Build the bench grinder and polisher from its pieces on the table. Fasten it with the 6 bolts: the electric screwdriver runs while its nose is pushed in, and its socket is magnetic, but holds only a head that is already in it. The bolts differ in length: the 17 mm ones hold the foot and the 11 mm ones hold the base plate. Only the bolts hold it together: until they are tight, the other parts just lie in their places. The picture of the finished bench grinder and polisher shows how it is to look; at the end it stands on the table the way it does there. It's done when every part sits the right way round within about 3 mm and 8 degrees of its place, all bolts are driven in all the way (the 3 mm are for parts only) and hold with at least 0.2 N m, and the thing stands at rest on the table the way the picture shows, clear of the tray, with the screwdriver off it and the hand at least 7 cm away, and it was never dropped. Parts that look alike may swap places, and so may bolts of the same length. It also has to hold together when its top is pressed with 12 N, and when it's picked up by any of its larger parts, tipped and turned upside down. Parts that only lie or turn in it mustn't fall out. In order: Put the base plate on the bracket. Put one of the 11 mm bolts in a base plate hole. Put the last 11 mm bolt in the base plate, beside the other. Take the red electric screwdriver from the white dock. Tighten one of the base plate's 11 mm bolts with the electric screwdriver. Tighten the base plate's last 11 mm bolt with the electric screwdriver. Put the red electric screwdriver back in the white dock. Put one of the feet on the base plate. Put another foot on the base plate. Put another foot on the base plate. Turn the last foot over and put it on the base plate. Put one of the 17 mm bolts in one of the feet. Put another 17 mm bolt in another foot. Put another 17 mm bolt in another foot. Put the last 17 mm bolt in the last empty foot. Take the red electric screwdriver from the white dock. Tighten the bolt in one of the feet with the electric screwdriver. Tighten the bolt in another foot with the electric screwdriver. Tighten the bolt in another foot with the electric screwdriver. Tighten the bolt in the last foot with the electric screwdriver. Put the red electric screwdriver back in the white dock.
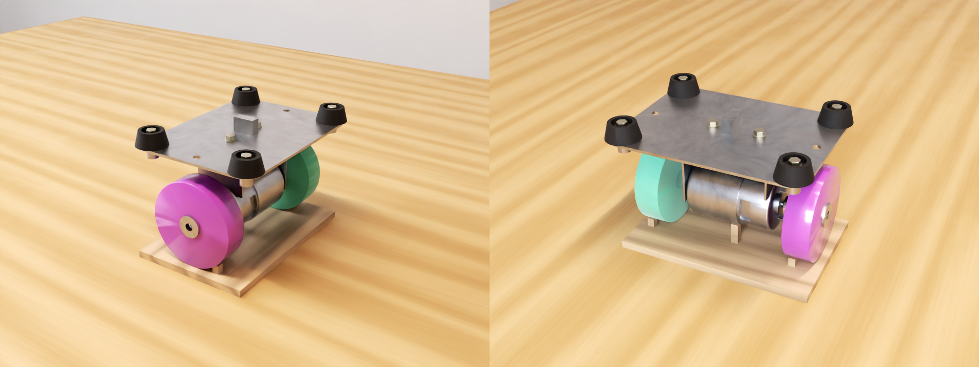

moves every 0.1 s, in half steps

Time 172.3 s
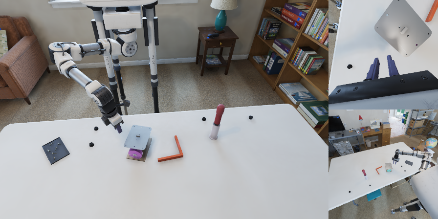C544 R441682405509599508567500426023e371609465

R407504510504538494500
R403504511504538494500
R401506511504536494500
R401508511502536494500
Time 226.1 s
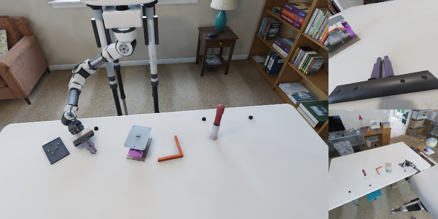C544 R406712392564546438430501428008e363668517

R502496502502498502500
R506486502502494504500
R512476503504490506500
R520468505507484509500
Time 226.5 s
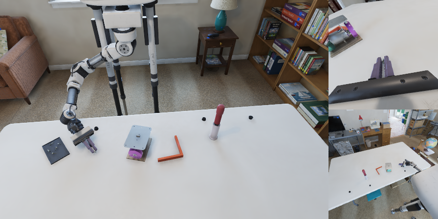C544 R407709393565549442433500426008e362664516

R527462510509478511500
R533462512511474515500
R537462513511470517500
R539464515511468519500
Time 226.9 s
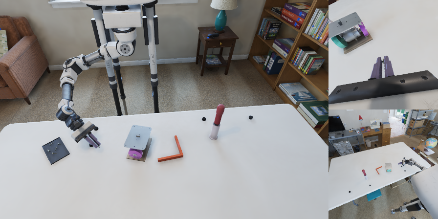C544 R413702395568558456446500416008e357652507

R537468515509468519500
R537470513509468519500
R537472511509468521500
R535476512507468521500
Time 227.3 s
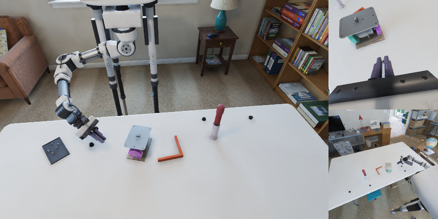C544 R422694398566572480470500404008e356640495

R533476512505468520500
R533476510502468522500
R533478510502470522500
R533482510500470522500
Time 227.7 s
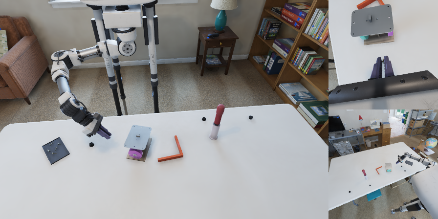C544 R430689401556583496494500400008e359629484

R533484510498468522500
R531484510499468520500
R529484510499468520500
R532486508496468522500
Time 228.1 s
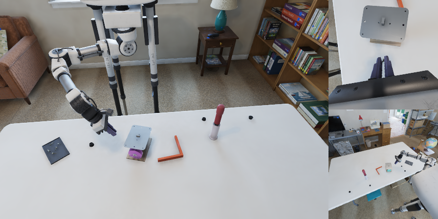C544 R437686403542591507518500402008e364621474

R534488506494470522500
R532492506493470522500
R532492508491468519500
R532492508491468519500
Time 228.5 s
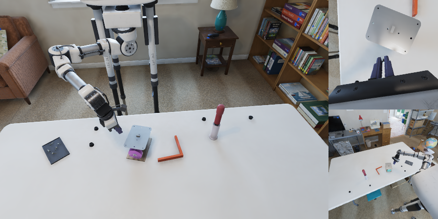C544 R444683405525596510541499409008e370613466

R532494506489470519500
R532496504489470517500
R532498504489468517500
R532500504487468517500
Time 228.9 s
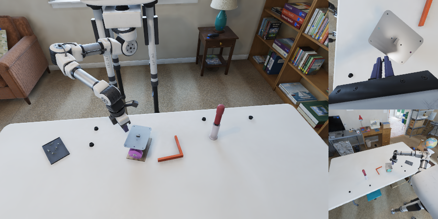C544 R451682406509599506561499421008e377607459

R534502502485470515500
R534502502483470515500
R534504500483468515500
R534506500483468513500
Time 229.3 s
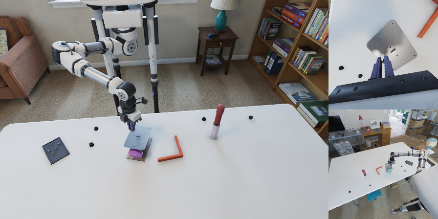C544 R457683406498600496576498435008e383603453

R532508500483472511500
R528510500483474509500
R524510502488478505500
R518512501492486503500
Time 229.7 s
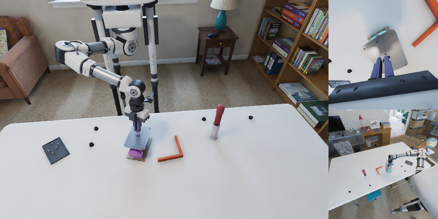C544 R464685406493598482589498455008e388601450

R510510501494492502500
R506508500
R502506500
R500504500
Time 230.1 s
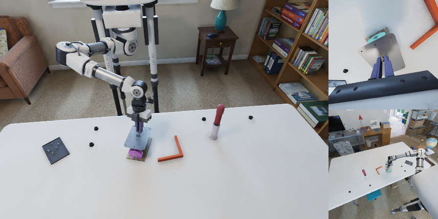C544 R466687406493597479591498458008e389602449

R498502500500500502500
hold
R500500500
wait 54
R502502500
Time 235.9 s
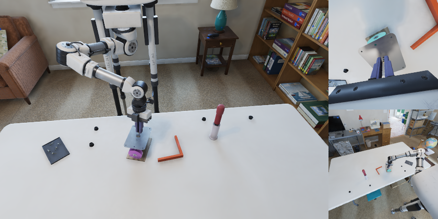C544 R466687406492597479591498458008e390602448

R502504500
R500506500
hold
R500504500
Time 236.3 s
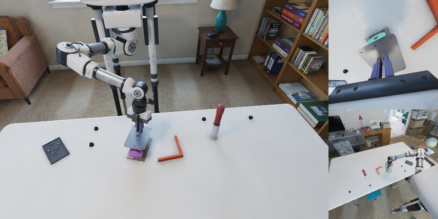C544 R466688406492597479591498458008e390602448

hold
R500502500
R500502500
hold
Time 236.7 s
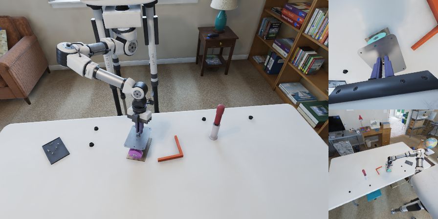C544 R466689406492597479591498458008e390603448

R500502500
R500502500
R500502500
R500504500
hold
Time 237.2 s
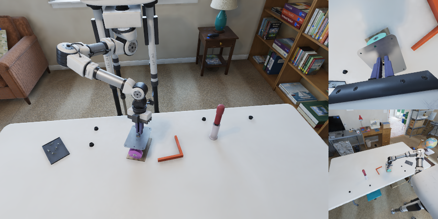C544 R466689406492597479591498458008e390603448

hold
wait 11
R500502498
R500504498
hold
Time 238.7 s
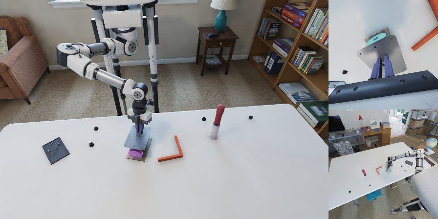C544 R466690406492597479591498458008e390603448

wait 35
R500500500500500500515
R500500500500500500504
hold
hold
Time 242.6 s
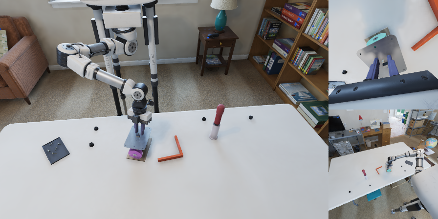C544 R466690406492597479591498458023e390603448

hold
hold
hold
hold
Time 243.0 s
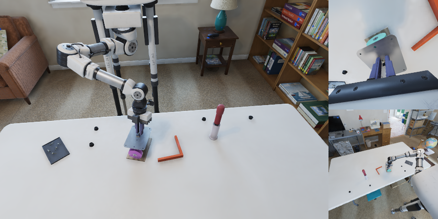C544 R466690406492597479591498458012e390603448

hold
hold
hold
hold
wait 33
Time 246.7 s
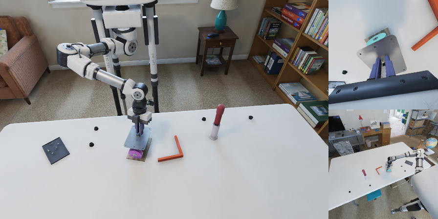C544 R466690406492597479591498458012e390603448

hold
hold
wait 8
R500498500
R500496500
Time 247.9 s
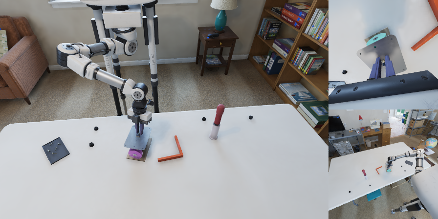C544 R466690406492597479591498458012e390603448

R496492502
R488488501500502500500
R470484500502508498500
R452484501502514498500
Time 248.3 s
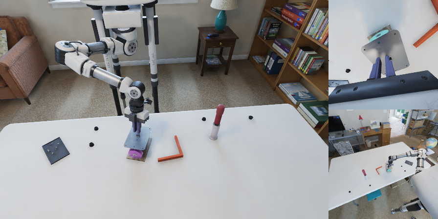C544 R461687406492598480589498454012e387602450

R432488501504520498500
R414496500504526498500
R404504499504528498500
R400508501506528496512
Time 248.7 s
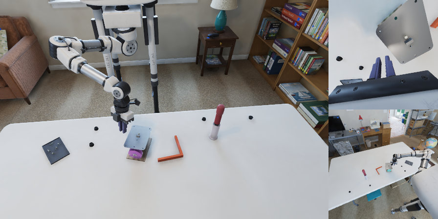C544 R442686406490598484579498438012e377600460

R398510501506530496500
R398512501504530496500
R400514501504530496500
R402514501504530496500
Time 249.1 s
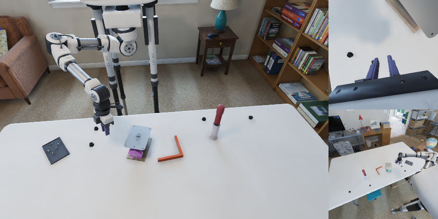C544 R420689407491599491563498422024e367601473

R402516501504530496500
R402518501504528496500
R402520499504528496500
R402520499502530496500
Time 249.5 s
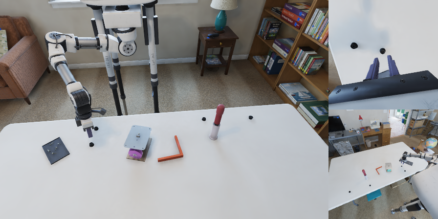C544 R399693407492600495544499410024e362604483

R402522501502530496500
R402522501502528496500
R402524501502528496500
R402526501502530494500
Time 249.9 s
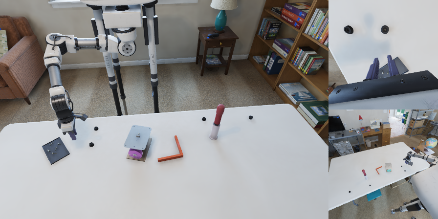C544 R377698407495600499523500403024e358609489

R404528499502528494500
R408530500502528496500
R418530500500524496500
R430530499500522496500
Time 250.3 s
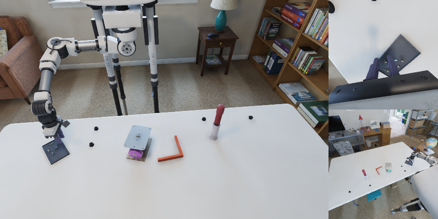C544 R358705407500600501503501400024e356615492

R448524498500516498500
R466520500500510500500
R484514499
R494508500
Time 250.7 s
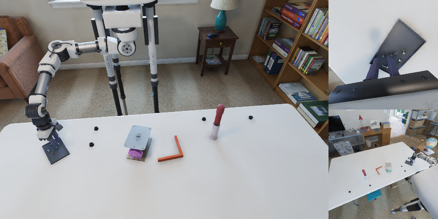C544 R352709407501600501497501400024e356619491

R498504500
R498502500
hold
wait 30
R500500500500500500489
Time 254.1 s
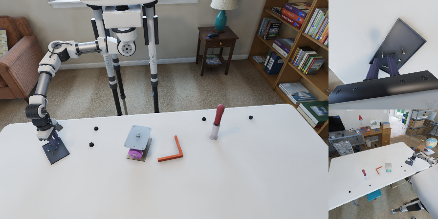C544 R351709407500600501497501400024e356620491

R500502500500502500500
R500504500
R500510500500502500500
R500514500500504500500
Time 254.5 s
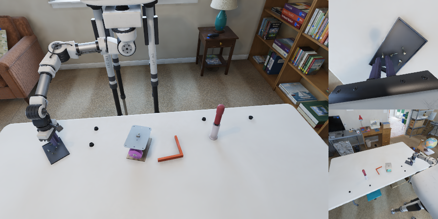C544 R351710407500600501495501400013e356620491

R500514500
R500510500
R500508500
R500506500
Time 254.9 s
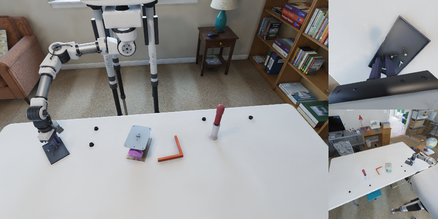C544 R351713407500600501494501400013e356622491

hold
R500502500
hold
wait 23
R500500500500500500487
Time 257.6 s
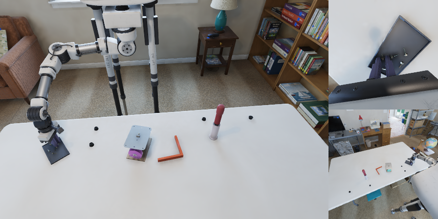C544 R351713407500600501494501400013e356622491

hold
hold
hold
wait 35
R500498500
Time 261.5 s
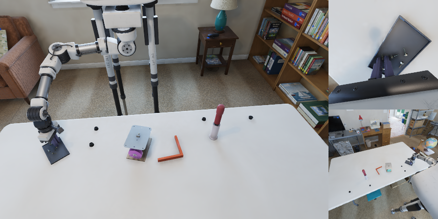C544 R351713407500600501494501400008e356622491

R502496500
R508492499500502500500
R516486497500504500500
R532480494500508500500
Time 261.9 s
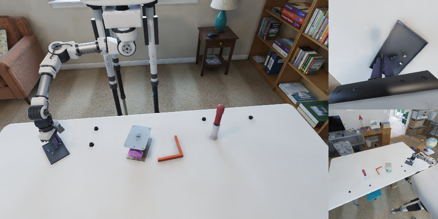C544 R354711406500600501492501400008e356621491

R549478491500510500500
R567480489500514500500
R583484486500518500500
R591488482500518500500e510492475
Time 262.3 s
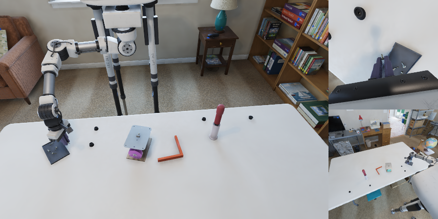C544 R370707403500600500481500402008e357616488

R593494482500520498500
R593502482500520498500
R593508482500520500500
R594512480500520500500
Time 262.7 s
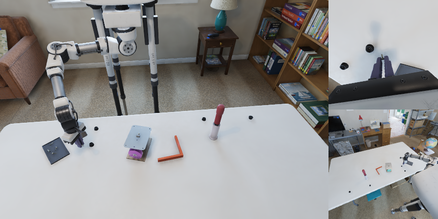C544 R388707400500600501468501405008e361616480

R589516482500518500500
R577520485500516500500
R567520489500514500500
R549518493500510498500
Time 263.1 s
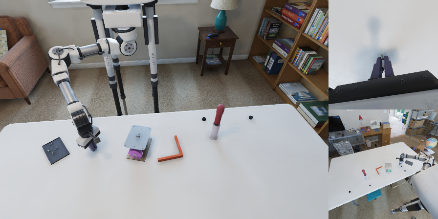C544 R405711397500600501456501410008e366618471

R530516496498506498500
R512510497
R504506498
hold
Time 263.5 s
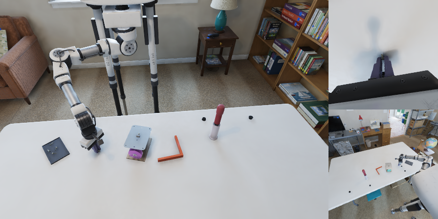C544 R409713396501600500454501411008e367620469

R500502500502500502514
R500500500502500502507
R500500500500500500500
hold
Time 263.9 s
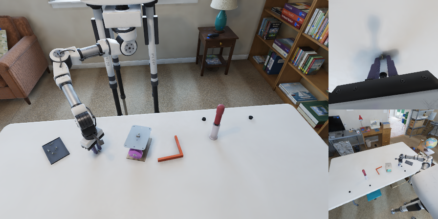C544 R409714396501600501454501411015e367620468

hold
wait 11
R500500500500500500504
hold
R500500500498500498500
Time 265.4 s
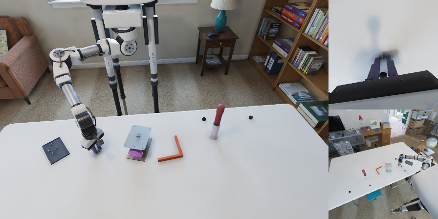C544 R409714396501600500454501411019e367620468

R502500500496500494500
R502498500495500488500
R502496498491500481500
R504496498488502475500
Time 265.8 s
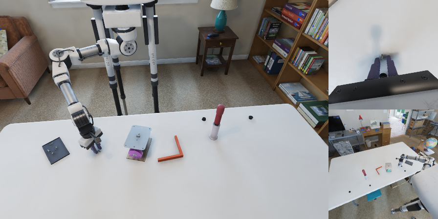C544 R409713396512599495454501411019e364622473

R504496498484502471500
R504496498484500469500
R504496498482500469500
R504496496482500467500
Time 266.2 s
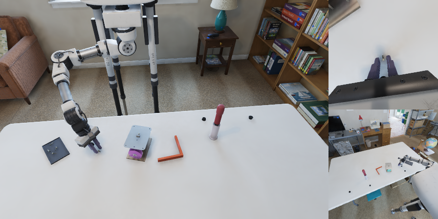C544 R411712396534592483453501412019e359630485

R504496498482500467500
R504498498484502467500
R504496498484502467500
R502496498482500469500
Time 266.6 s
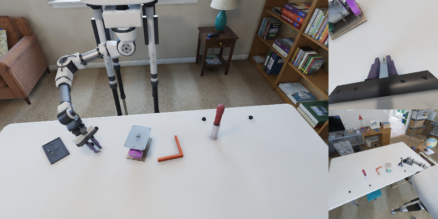C544 R411711395555578472453501412019e357644496

R500496498482500469500
R500498498482502469500
R502498500482502469500
R502498500484500471500
